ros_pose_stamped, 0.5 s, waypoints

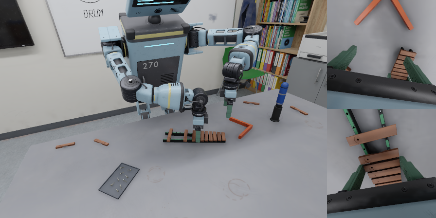R 477 71 32, 1 0 -100, -87 50 -1, 78. L 451 250 122, 0 0 -100, 87 -50 0, 110. Base. Camera 1098 -285 585, -84 25 -49, 32 95 -7
right_pose: {position: {x: 0.4767, y: 0.0712, z: 0.0324}, orientation: {x: -0.500, y: 0.866, z: -0.002, w: 0.006}}
right_gripper: {position: 0.0784}
left_pose: {position: {x: 0.4506, y: 0.2499, z: 0.1222}, orientation: {x: 0.866, y: 0.501, z: -0.003, w: 0.001}}
left_gripper: {position: 0.1100}
base: {forward: 0.0000, left: 0.0000, turn_left: 0.000}

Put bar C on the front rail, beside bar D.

right_pose: {position: {x: 0.4762, y: 0.0716, z: 0.0310}, orientation: {x: -0.500, y: 0.866, z: -0.002, w: 0.006}}
right_gripper: {position: 0.0934}
left_pose: {position: {x: 0.4508, y: 0.2500, z: 0.1220}, orientation: {x: 0.866, y: 0.501, z: -0.003, w: 0.001}}
base: {forward: 0.0000, left: -0.0001, turn_left: 0.000}
